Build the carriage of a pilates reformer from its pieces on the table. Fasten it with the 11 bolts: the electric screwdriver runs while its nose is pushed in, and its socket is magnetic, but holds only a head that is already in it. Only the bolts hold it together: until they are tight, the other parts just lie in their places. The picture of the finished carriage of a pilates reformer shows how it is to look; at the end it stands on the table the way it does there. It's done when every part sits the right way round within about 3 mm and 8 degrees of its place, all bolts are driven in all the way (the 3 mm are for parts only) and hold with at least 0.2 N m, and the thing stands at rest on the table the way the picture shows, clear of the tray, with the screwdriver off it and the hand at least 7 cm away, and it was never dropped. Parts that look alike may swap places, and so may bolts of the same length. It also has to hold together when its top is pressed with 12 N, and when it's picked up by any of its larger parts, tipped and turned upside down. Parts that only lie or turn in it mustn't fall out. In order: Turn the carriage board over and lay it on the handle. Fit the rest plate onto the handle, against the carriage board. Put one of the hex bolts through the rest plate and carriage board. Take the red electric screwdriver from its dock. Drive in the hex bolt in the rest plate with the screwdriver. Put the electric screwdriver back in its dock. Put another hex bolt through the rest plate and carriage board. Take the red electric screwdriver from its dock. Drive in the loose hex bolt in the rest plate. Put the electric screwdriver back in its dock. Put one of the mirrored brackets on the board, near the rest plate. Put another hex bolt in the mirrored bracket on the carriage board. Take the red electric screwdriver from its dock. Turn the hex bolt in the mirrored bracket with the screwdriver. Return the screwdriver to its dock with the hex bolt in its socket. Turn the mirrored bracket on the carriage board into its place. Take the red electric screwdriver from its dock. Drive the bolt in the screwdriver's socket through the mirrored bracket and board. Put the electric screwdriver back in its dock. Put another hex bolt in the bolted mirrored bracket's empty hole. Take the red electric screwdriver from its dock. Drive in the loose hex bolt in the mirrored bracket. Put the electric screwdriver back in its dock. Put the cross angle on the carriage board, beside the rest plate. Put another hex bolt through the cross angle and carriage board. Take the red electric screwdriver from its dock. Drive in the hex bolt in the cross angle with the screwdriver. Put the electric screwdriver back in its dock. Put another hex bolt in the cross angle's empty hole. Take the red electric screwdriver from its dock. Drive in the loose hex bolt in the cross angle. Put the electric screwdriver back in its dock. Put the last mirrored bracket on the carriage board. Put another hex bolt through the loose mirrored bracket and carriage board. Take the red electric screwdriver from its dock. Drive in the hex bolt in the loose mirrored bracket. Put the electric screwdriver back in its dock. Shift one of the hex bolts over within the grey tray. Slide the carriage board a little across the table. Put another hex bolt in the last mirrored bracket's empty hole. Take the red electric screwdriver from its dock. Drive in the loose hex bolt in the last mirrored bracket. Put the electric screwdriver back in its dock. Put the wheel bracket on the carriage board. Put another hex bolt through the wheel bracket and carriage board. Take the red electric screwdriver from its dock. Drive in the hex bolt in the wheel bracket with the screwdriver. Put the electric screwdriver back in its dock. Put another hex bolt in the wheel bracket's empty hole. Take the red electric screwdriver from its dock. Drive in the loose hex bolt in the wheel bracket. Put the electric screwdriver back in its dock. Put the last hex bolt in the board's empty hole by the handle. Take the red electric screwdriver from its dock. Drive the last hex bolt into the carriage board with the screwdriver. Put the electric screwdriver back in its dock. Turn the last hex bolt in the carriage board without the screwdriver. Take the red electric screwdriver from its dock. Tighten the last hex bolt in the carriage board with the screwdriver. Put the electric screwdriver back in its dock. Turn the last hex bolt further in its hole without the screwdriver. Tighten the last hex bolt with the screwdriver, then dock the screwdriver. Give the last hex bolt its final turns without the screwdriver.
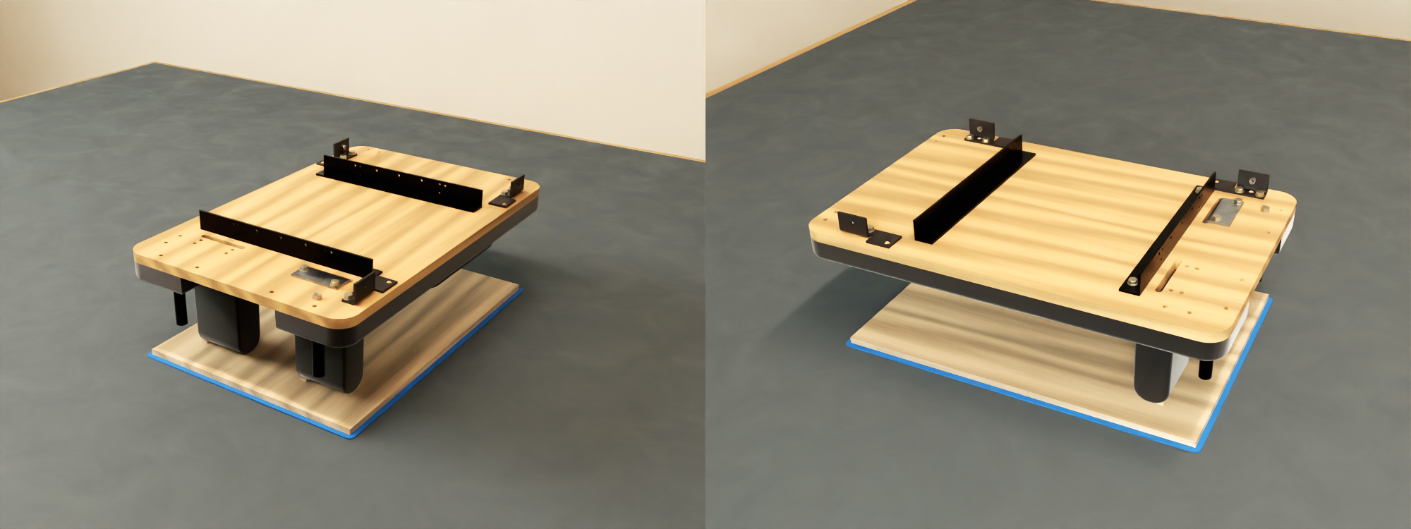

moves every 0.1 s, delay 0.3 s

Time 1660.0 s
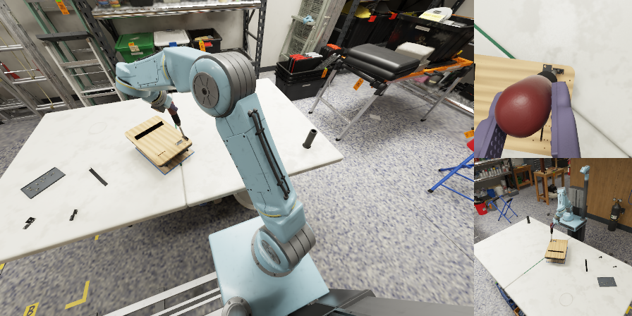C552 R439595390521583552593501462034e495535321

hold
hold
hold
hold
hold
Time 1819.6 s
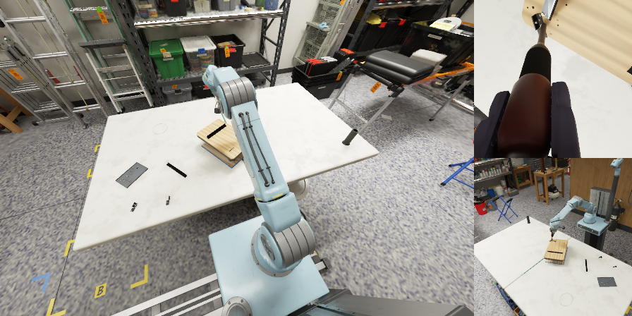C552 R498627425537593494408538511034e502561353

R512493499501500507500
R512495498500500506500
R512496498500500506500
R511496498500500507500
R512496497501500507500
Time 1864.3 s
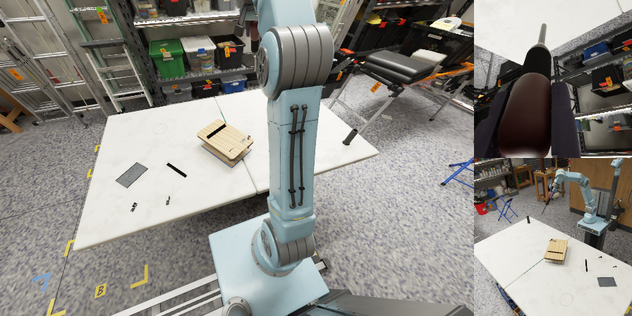C552 R515537417511586549401503516034e524525319

R506459480510501500500
R506459478510501500500
R506460477510501500500
R508460477510501500500
R510460477510501500500
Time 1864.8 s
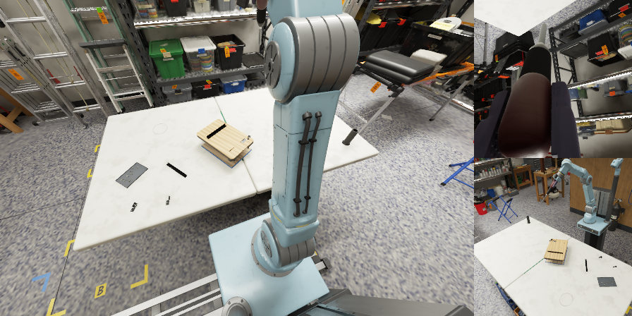C552 R517515407511576564402500517034e525521309

R510461476510501501500
R509462474510501501500
R509462472511501500500
R510462470511501500500
R511464469510501501500
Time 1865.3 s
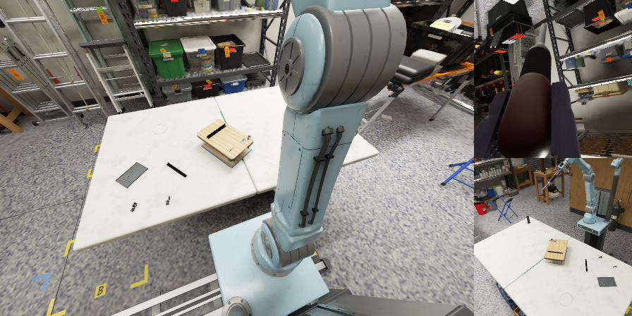C552 R522494394512564576402496519034e528517298

R511465469510502501500
R511467469509502501500
R512467468509501501500
R512467468510501501500
R510469468510501501500
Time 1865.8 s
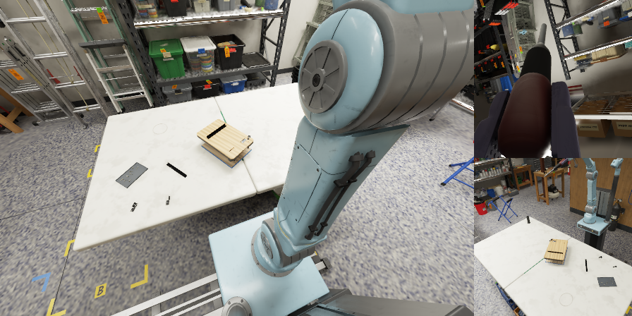C552 R527475378514548586403491521034e531515287

R508472468509501501500
R509474467509502501500
R510475467509502501500
R510476467509501501500
R510479468508501501500
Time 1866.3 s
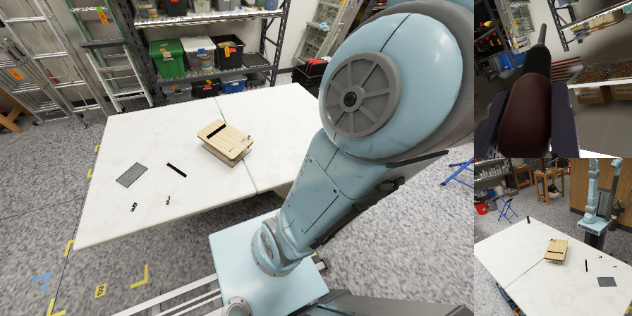C552 R533458360515533593403485521034e534514278

R509480468508501501500
R509481468508501501500
R509482469507501501500
R510483470507501501500
R511484472507502501500
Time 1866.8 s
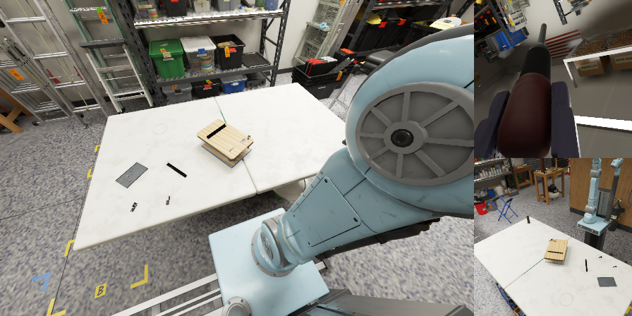C552 R538447342517519597404480521034e537514269

R511486472507501502500
R510489473507501501500
R510490474506501501500
R508490477505501501500
R507491480505501501500
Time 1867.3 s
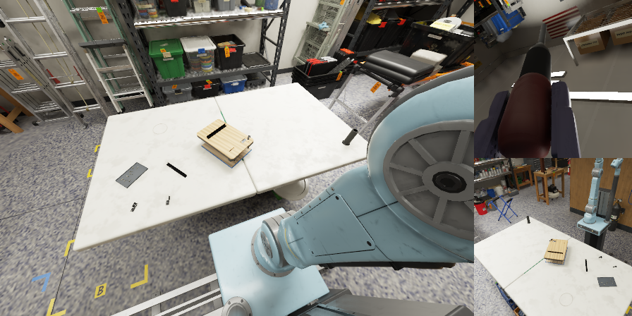C552 R543439326519507598405475520034e538514262

R507491479505501501500
R507492479505501501500
R506494483504500501500
R505495485504500500500
R505496485504501500500
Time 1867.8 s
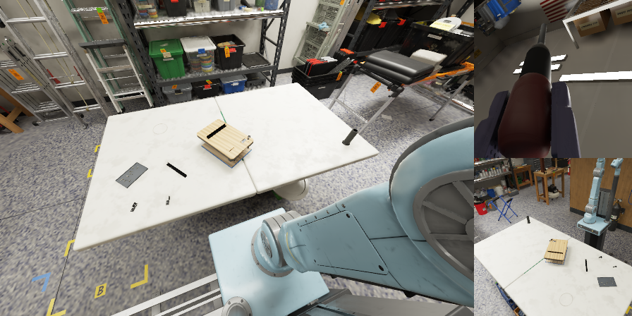C552 R548434313521499598406471519034e540515256

R505496487503501500500
R504496489502500501500
R503497492502500501500
R502497493
R502498494
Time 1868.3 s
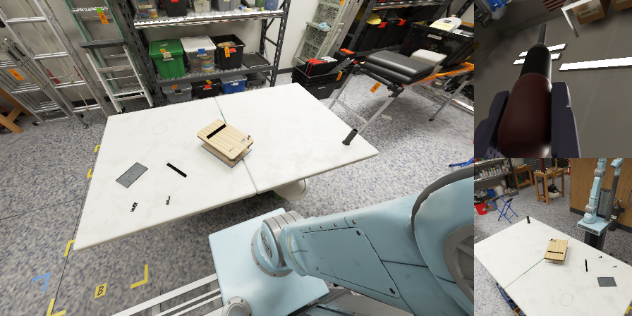C552 R551432305522493597407469518034e541516251

R501498498501500499500
hold
R500499499501500500500
hold
hold
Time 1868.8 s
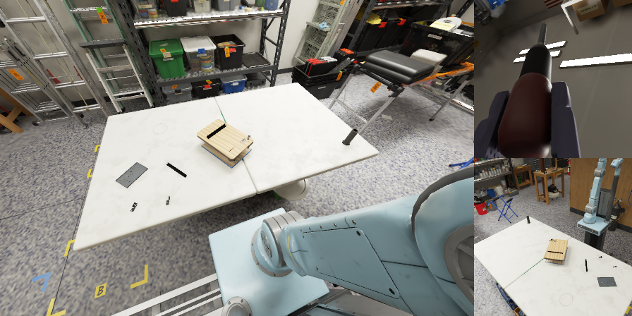C552 R551431302522492597407468518034e541516251

hold
hold
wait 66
Re495500499
hold
Re493500499
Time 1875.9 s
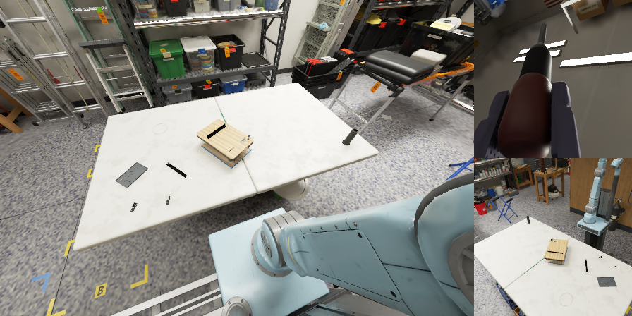C552 R551431302522492597407468518034e541517250

hold
Re493500500
hold
Re492499500
hold
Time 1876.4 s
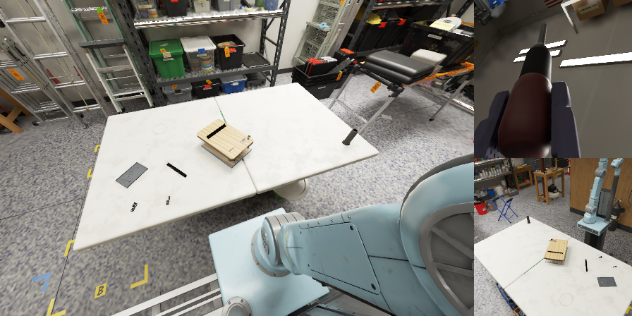C552 R551431302522492597407468518034e539517250

Re492500501
hold
Re493499502
hold
Re492499503
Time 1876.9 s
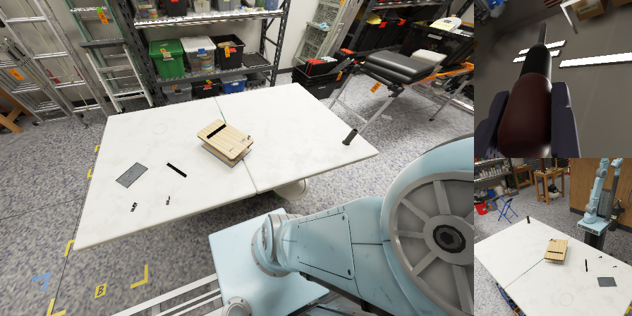C552 R551431302522492597407468518034e535516250

hold
Re493499504
hold
Re494499505
hold
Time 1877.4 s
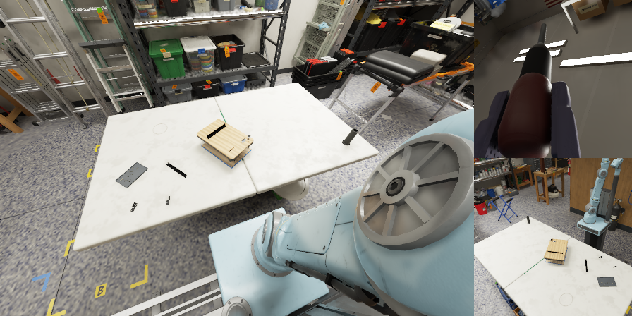C552 R551431302522492597407468518034e531516251

Re494499506
hold
R500499500501501501500
R500499500501500503500
R500498500502499506500
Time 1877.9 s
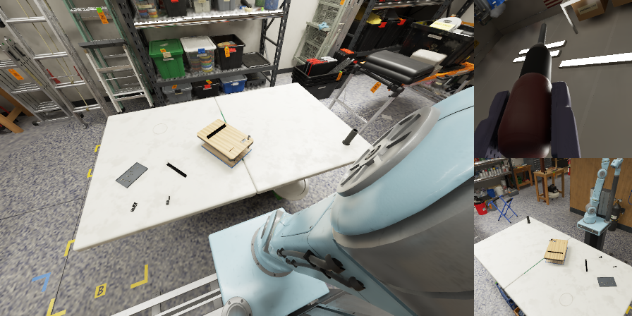C552 R551431302522492597407468518034e528516254

R501497501503498512500
R501496500504498517500
R502495499506498522500
R502495499507497525500e517498512
R503497499506497525500e522498513
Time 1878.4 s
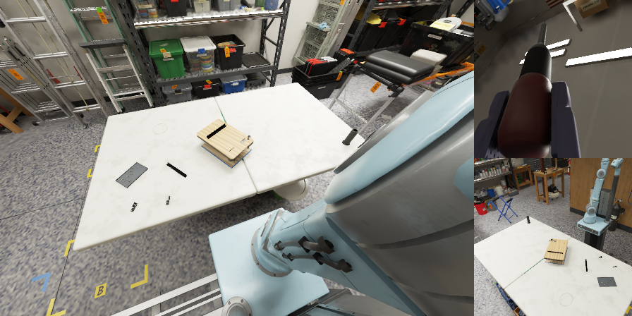C552 R551431302522492597411457516034e529515256

R504498501506497524500e518499509
R503498501506497522500
R501498500505497520500e506500502
R502498499505498519500
R503498499505498520500
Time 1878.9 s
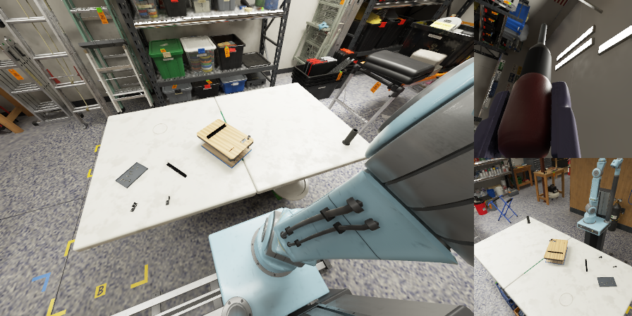C552 R553429302521491597439421506034e538514262

R503498498507497525500
R504498498507497529500e502500499
R505499498507497529500
R504499499507497527500
R503498499506497522500
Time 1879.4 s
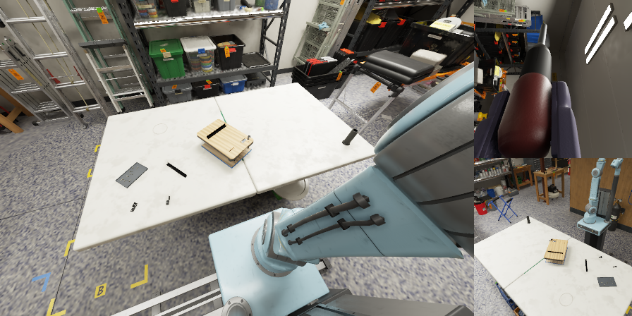C552 R554428302520489597476403494034e540514262

R503498500505498517500e504500501
R503499500503498512500
R501499500502499507500
R500499499501500503500
hold
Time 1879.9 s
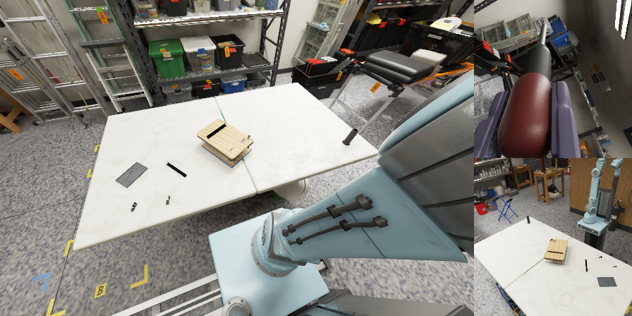C552 R556428301520488597522404483034e541515262

hold
hold
hold
hold
hold
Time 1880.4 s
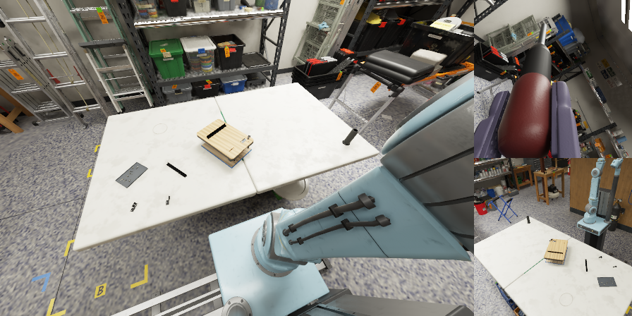C552 R556428301520488597529406483034e541515262

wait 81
B500506500
B501517499
R497499499501500500500 B501530499
R496499499 B500541498
B501550498
B501556498
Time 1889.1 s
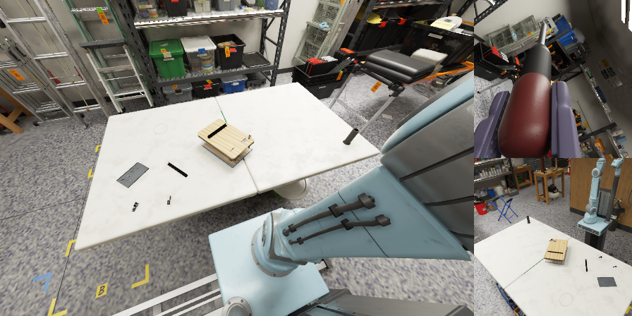C552 R557428301520488597529406483034e540515261

B501560498
B501561497
B500560497
B500556498
B501549499
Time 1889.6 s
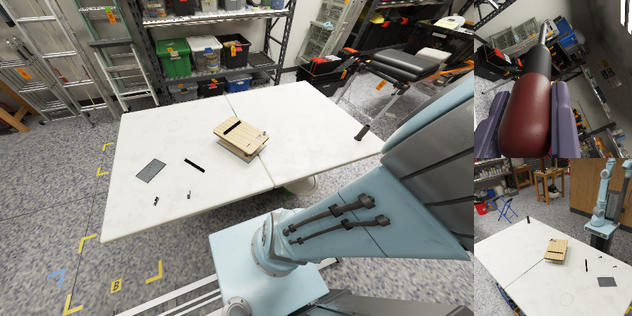C552 R556428301520488597529406482034e541515262

B501541498
B500531498
B500520499
hold
hold
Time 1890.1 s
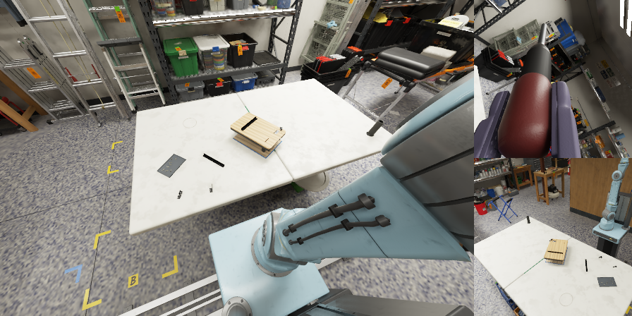C552 R556428301520488597529406483034e541515261

hold
hold
hold
hold
hold
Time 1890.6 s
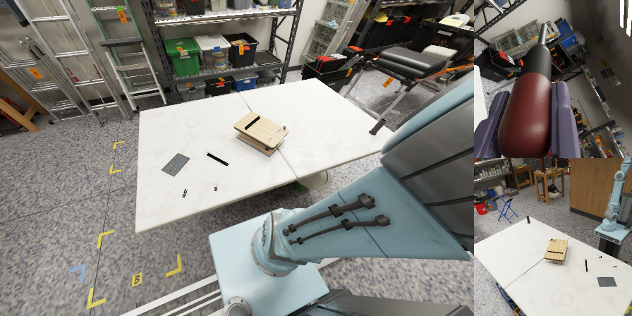C552 R556428301520488597529406483034e540515261

hold
hold
hold
hold
hold
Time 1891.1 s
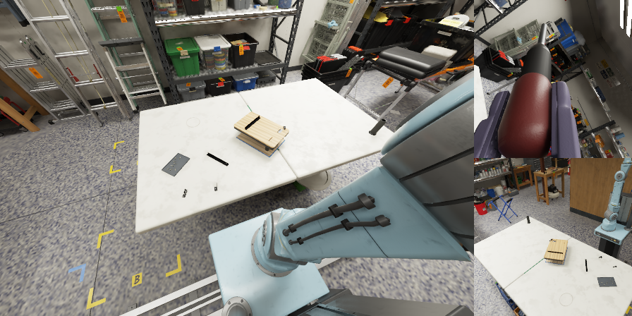C552 R556428301520488597529406483034e541515261

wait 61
R500500501
R501500501e497500499
R502500502500500500500
R502500502
R502500504499500500500
R503501505e496499500
R503501505499499500500
R503502505499499501500e497499500
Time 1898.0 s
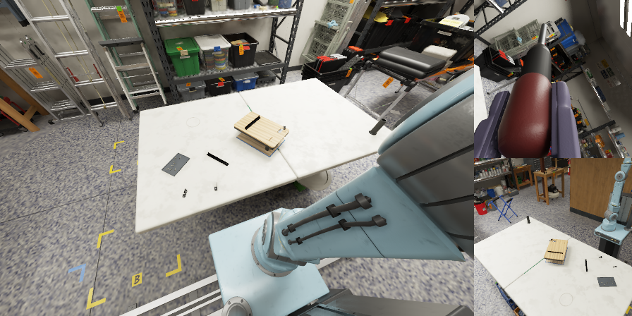C552 R557428302520488597529406483034e540515262

R505502506499500501500
R505502508499500500500e506499506
R504502509498499500500
R505503511e500499505
R505503511498500501500
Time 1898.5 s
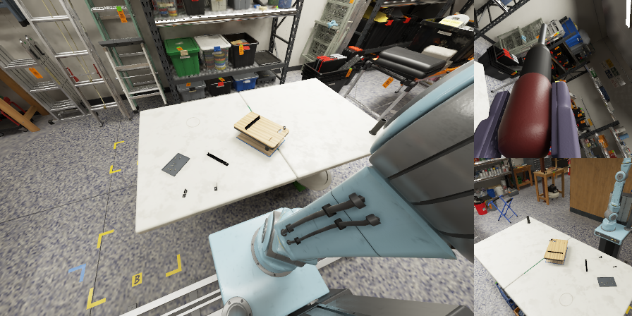C552 R559430305520491598530406486034e539514262

R506504511497500501500
R507505514497499500500
R506505515497499500500
R506505515497499501500
R507506515497499501500
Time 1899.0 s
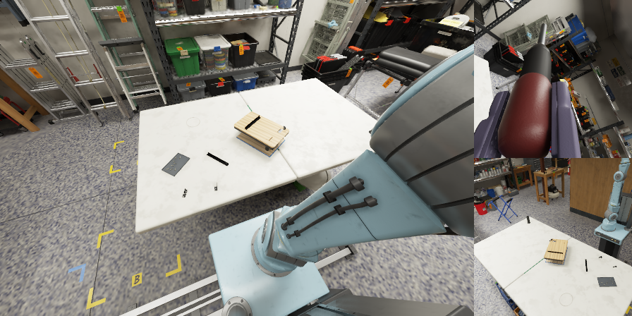C552 R562432311519496598531405490034e541514265

R507507516496499500500
R506507516496499500500
R506507514497499501500e500499504
R506508513497499501500e496499498
R505509513497499500500e495499497
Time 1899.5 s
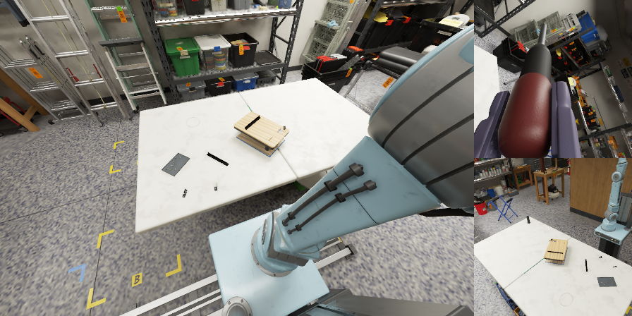C552 R565435319517503599532405497034e542514270

R505510517496498500500e497499501
R506512520495498500500
R506514522495499500500
R505515523495499500500
R504515523494498499500
